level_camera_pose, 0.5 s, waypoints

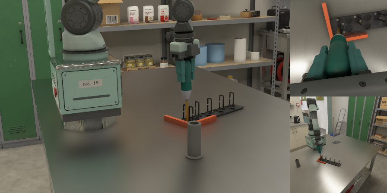R 129 280 1275, 4 100 3, 76 -5 65, 36. Camera 449, -1 26 97, 100 3 0
R532570569504600503576495565036

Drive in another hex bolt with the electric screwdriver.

R532571569503600502576496565026
